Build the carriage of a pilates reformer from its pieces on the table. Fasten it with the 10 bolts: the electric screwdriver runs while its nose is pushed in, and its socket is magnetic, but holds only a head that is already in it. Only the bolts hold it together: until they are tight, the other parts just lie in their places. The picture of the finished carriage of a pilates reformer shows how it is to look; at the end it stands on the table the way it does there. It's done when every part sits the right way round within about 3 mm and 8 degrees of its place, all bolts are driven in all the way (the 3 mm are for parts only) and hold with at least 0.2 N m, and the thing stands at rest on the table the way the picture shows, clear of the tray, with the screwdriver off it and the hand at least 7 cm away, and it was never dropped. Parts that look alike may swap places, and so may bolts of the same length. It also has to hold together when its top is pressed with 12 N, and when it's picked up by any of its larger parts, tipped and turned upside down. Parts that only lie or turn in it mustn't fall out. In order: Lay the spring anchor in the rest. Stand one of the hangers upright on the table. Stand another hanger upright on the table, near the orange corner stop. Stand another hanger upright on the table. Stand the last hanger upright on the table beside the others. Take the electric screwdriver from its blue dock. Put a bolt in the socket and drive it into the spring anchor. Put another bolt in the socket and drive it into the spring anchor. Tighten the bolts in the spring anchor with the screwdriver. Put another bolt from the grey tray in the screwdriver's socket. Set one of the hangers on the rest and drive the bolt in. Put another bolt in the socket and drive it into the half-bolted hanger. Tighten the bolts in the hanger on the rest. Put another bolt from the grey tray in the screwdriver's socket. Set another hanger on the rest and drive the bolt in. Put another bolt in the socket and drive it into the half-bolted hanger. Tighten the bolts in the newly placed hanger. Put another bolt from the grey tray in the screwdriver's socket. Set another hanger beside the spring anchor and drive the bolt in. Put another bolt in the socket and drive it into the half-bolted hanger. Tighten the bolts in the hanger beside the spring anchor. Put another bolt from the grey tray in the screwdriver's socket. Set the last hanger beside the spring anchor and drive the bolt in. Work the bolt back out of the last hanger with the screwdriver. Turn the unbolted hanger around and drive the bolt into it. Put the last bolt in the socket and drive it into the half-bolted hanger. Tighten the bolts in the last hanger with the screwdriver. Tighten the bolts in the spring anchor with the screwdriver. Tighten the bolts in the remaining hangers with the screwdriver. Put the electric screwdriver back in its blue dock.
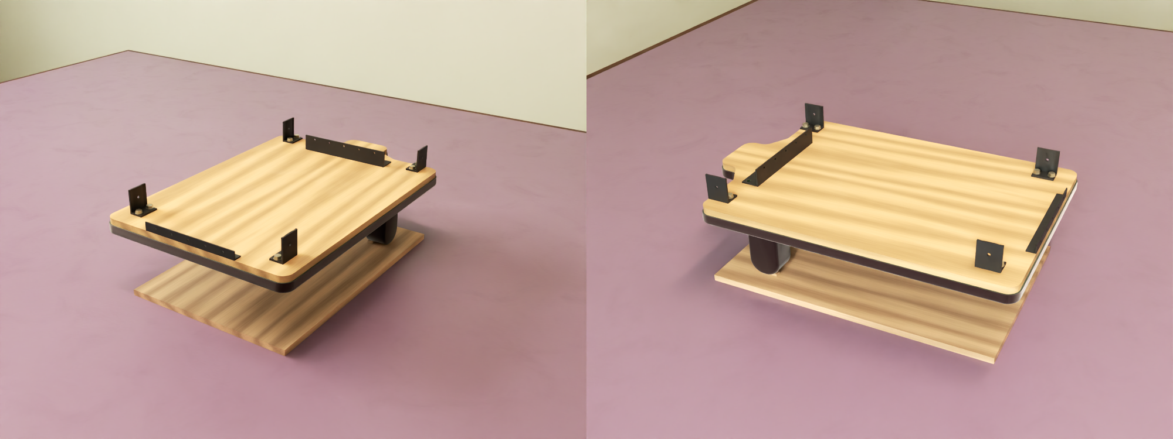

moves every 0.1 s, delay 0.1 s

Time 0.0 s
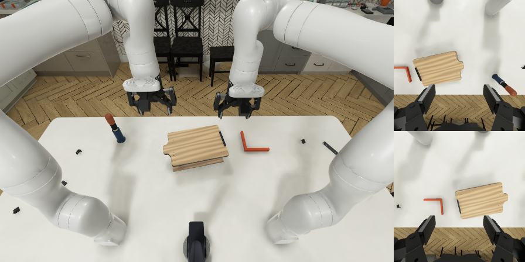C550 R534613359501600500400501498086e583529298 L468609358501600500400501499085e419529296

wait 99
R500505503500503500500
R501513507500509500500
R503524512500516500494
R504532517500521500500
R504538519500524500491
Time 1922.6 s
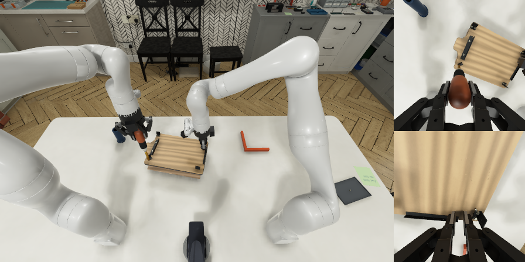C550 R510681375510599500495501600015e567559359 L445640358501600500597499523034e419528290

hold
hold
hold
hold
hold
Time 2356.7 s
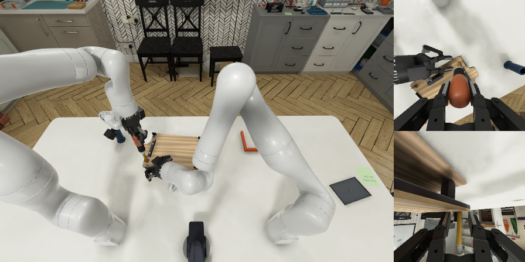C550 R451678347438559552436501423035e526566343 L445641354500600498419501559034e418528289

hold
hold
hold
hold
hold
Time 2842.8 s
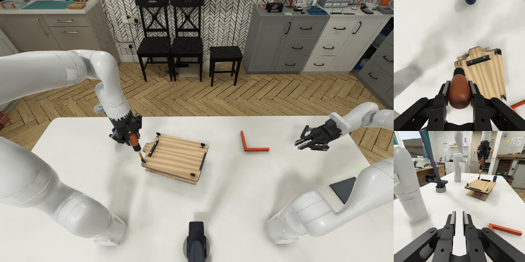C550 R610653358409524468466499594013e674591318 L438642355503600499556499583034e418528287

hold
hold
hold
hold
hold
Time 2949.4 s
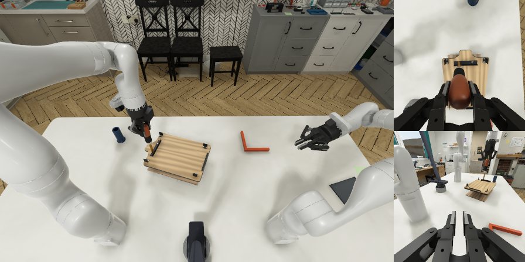C550 R610653358409524468466499594013e674591318 L449642366501600500533500594034e425529299

L501495501500498500500
L500497500
L500498500500498500500
hold
hold
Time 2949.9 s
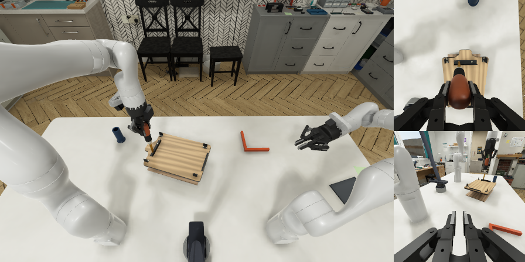C550 R610653358409524468466499594013e674591318 L449641366501600500531499595034e425529298

hold
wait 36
L501500503
L502500509
L504499514
L505499517
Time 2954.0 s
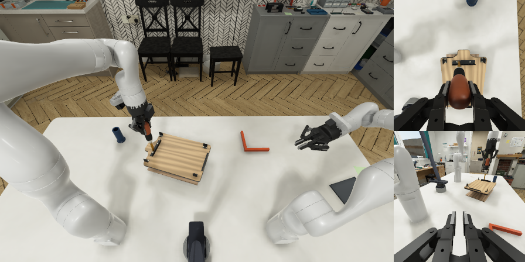C550 R610653358409524468466499594013e674591318 L449641369501600500531499595034e426530299

L505500517
L504500518
L505499517
L505500514
L503501509
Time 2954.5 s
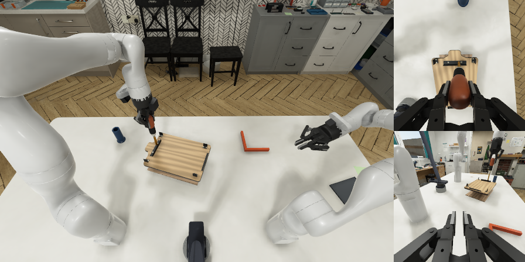C550 R610653358409524468466499594013e674591318 L452641378501600500531500595034e430531307

L501502504
hold
L501500499
hold
L501500500
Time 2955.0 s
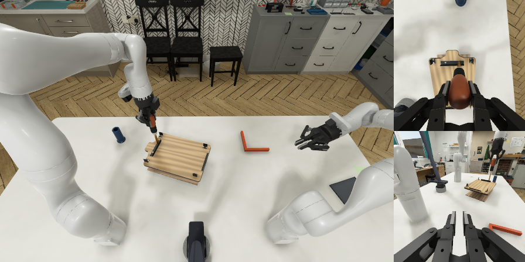C550 R610653358409524468466499594013e674591318 L453642379501600500531499595034e431532309

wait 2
L500501500
hold
L500503500
L500506500
L500508500
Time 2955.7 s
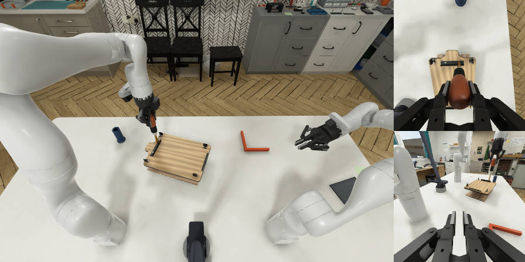C550 R610653358409524468466499594013e674591318 L453642379501600500531500595034e431532310

hold
L500503500
L500500500
L500499500
L500498500
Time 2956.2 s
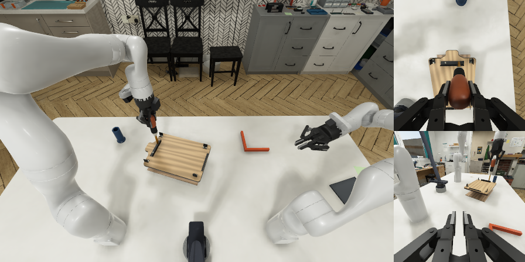C550 R610653358409524468466499594013e674591318 L453643379501600500531500595034e432532310

hold
hold
hold
hold
hold
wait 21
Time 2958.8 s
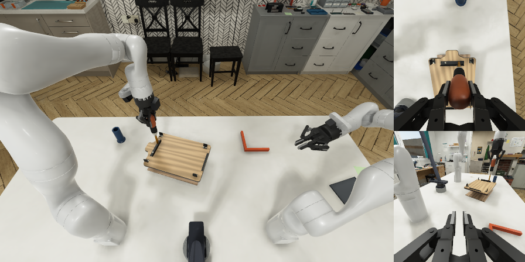C550 R610653358409524468466499594013e674591318 L453642379501600500531500595034e431532310

hold
hold
hold
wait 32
L500501500
L500505500
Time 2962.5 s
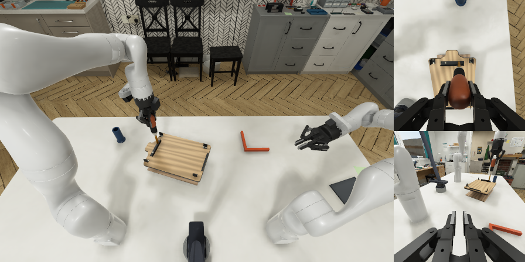C550 R610653358409524468466499594013e674591318 L453642379501600500531500595034e431532310

L500508500
hold
L500504500
L500501500
L500498500
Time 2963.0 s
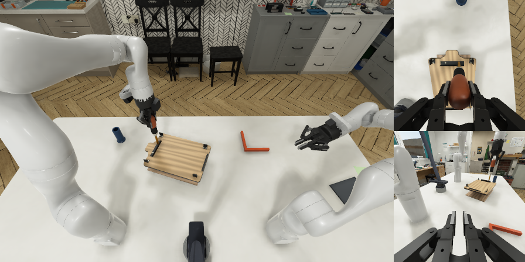C550 R610653358409524468466499594013e674591318 L453643379501600500530500595034e432532310

L500497500
hold
hold
hold
hold
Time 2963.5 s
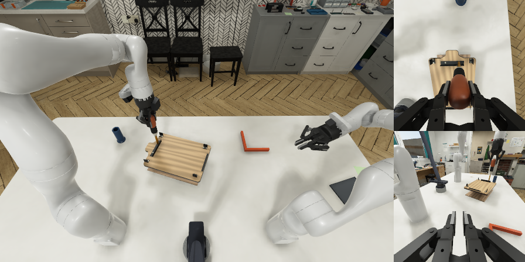C550 R610653358409524468466499594013e674591318 L453643379501600500531500595034e432532310

hold
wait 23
L500500500501499500500
L500500500501497500500
L500499500500496499500
L500498500500495499500
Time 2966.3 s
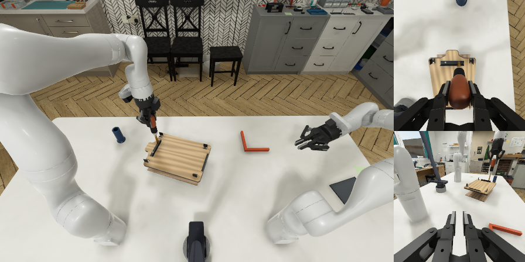C550 R610653358409524468466499594013e674591318 L453642379501600500529499596034e431532309

L501497499500498500500
L502496499500503500500
L501495500500502499500
L501494500500498499500
L500497500500496500500
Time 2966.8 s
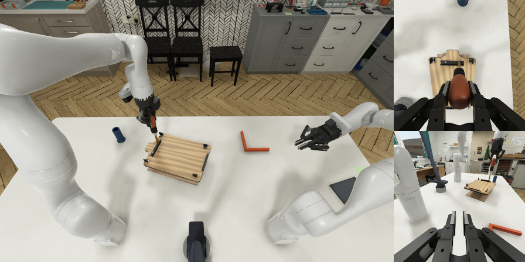C550 R610653358409524468466499594013e674591318 L453641379501600501528499596034e431532309

hold
hold
hold
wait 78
L500496500
L499488500
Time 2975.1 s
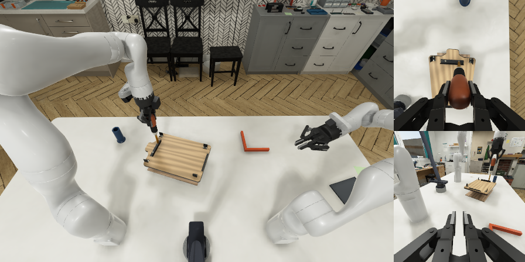C550 R610653358409524468466499594013e674591318 L453641379501600501524499597034e431532309

L499480501
L501474504
L503476510
L508485525
L510499533
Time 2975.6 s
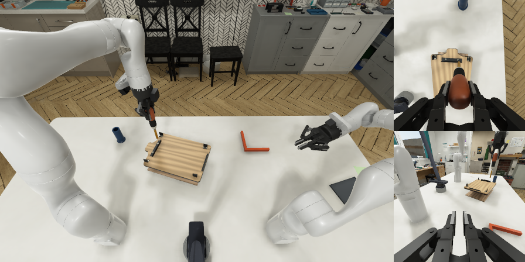C550 R610653358409524468466499594013e674591318 L454631381502600501525498597034e430531307

L508511523
L503515509
L501510501
hold
hold
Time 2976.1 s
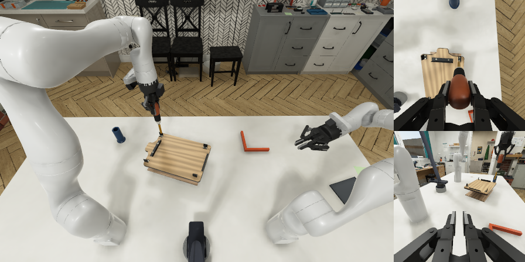C550 R610653358409524468466499594013e674591318 L457635390501600500524500597034e435535317

hold
hold
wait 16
L499503501
L499508501
L499512501
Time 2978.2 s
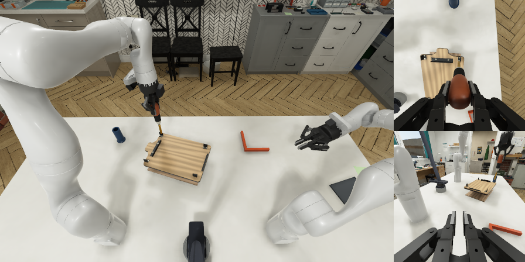C550 R610653358409524468466499594013e674591318 L457636390501600501525499597034e435535317

L500512501
L500509501
L500507501
L500504501
L501503500
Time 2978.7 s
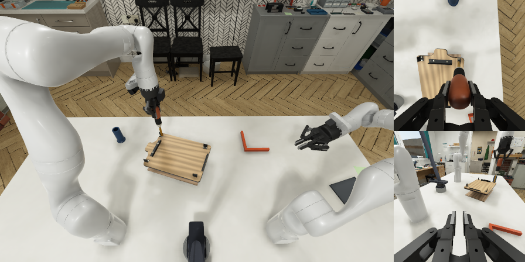C550 R610653358409524468466499594013e674591318 L456641391501600501524499597034e436535319

hold
L500500500
L499501500
hold
hold
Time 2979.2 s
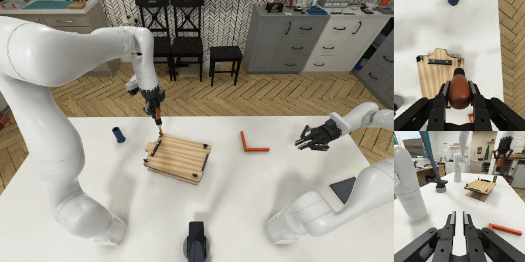C550 R610653358409524468466499594013e674591318 L457642391502600500524499597034e436536319

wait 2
L500502500
L500505500
L500508500
L500508500
hold
L499503500
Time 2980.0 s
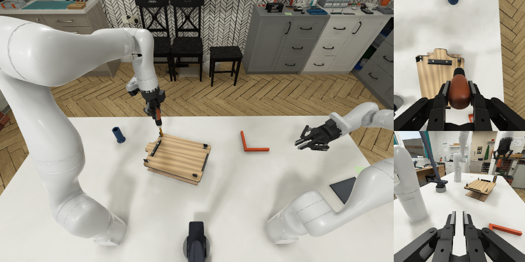C550 R610653358409524468466499594013e674591318 L457643391502600500524499597034e436536319

L500500500
L500498500
L499499500
hold
hold
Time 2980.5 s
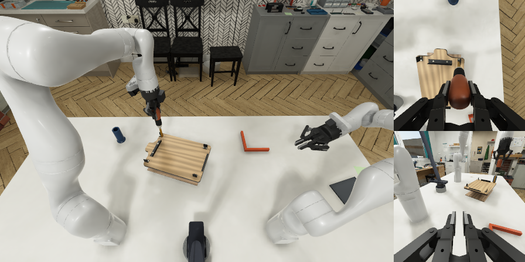C550 R610653358409524468466499594013e674591318 L456643390502600501524499597034e436535319

hold
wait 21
L500503500
L500506500
L500507501
hold
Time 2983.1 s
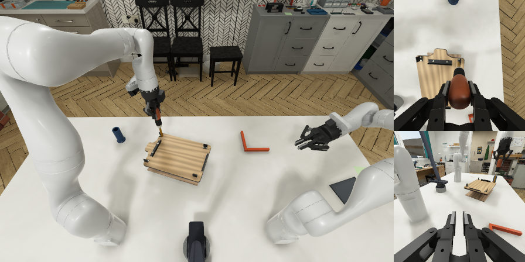C550 R610653358409524468466499594013e674591318 L456643391502600500524499597034e436536319

L500502500
L500498500
L499497500
L500497500
hold
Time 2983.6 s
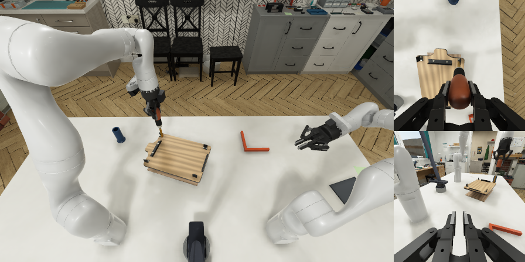C550 R610653358409524468466499594013e674591318 L457643391502600500524499597034e436536319

hold
hold
hold
hold
hold
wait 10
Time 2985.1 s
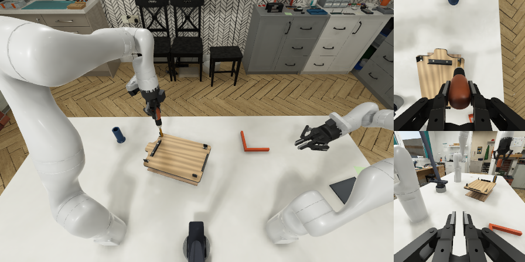C550 R610653358409524468466499594013e674591318 L457642391501600500524499597034e436536319

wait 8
L500499500500498500500
L500499500500496500500
L500498500500496500500
L500497500500497500500
L500496500500500500500
L500495500500502500500
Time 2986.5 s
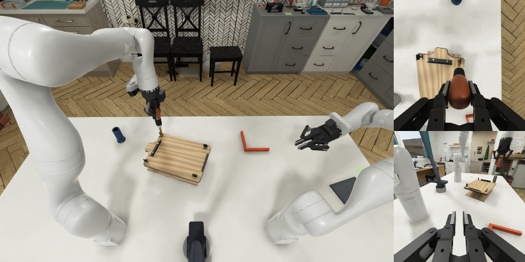C550 R610653358409524468466499594013e674591318 L457642391501600500519499598034e436536319

L500495500500500500500
L500497499500497500500
hold
hold
hold
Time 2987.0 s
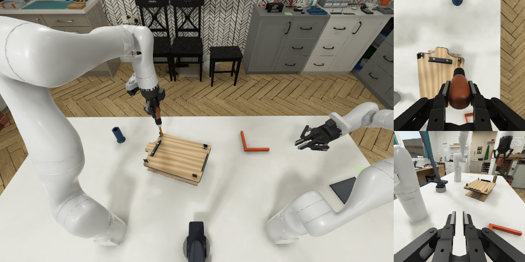C550 R610653358409524468466499594013e674591318 L457641390501600501518499598034e436535318

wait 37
L498499501
L495499502
L492500503
L493501503
L495502502
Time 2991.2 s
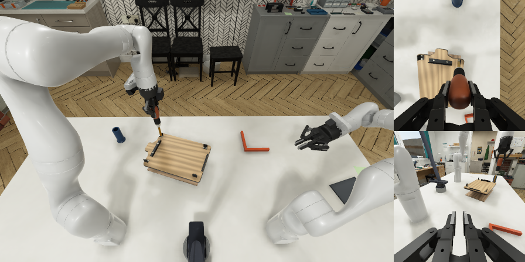C550 R610653358409524468466499594013e674591318 L455641391501600501518499598034e436535319

hold
L499501500
hold
L500500500
hold
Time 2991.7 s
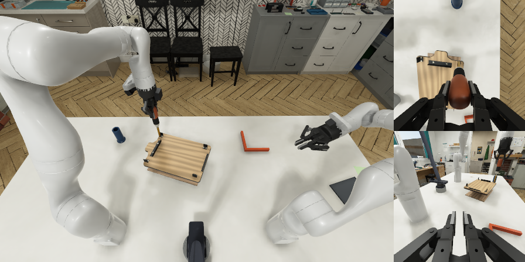C550 R610653358409524468466499594013e674591318 L454642392501600500518499598034e436535319

L499500500
hold
hold
L500500500
L501502500
L500505500
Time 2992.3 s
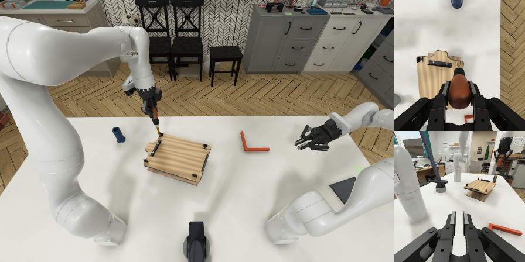C550 R610653358409524468466499594013e674591318 L453642392502600500518499598034e435535319

L500507500
L500507500
L500503500
L500501500
L500498500
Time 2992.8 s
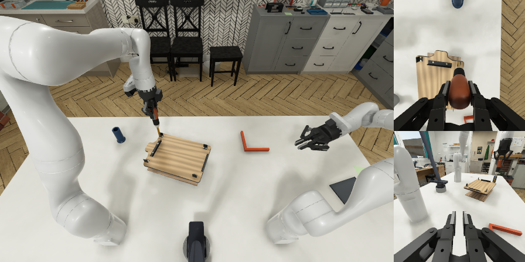C550 R610653358409524468466499594013e674591318 L454643392501600500517499599034e436536320

L500498501
hold
hold
hold
hold
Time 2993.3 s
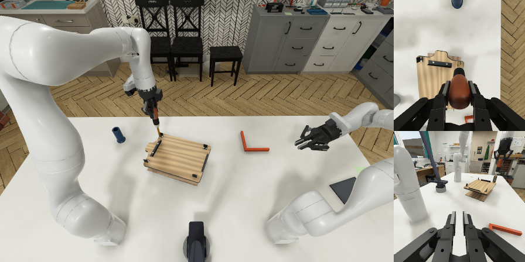C550 R610653358409524468466499594013e674591318 L454642392501600500518500598034e436536320

hold
hold
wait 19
L500503500
L500507499
hold
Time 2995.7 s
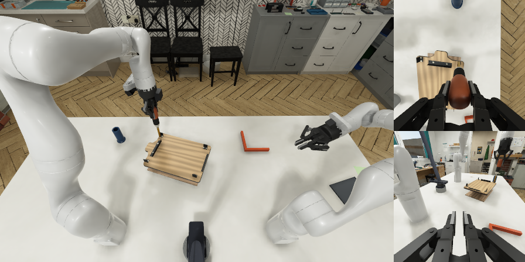C550 R610653358409524468466499594013e674591318 L454643392501600500518500598034e436536320

L500504500
L500501500
L500499500
L500498500
L500498501
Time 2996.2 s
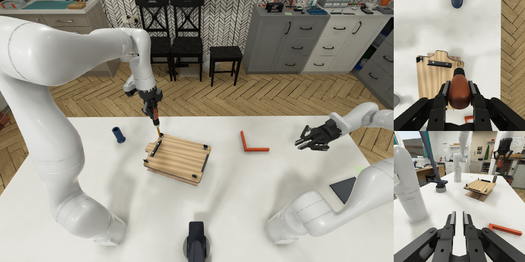C550 R610653358409524468466499594013e674591318 L454643391501600500518499598034e436536320

L500498500
hold
hold
hold
hold
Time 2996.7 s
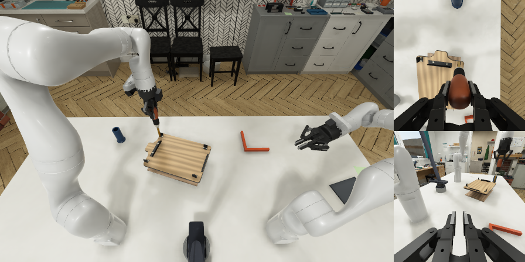C550 R610653358409524468466499594013e674591318 L454642391501600500518499598034e436535319

hold
hold
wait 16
L500501500
L500505500
L500508500
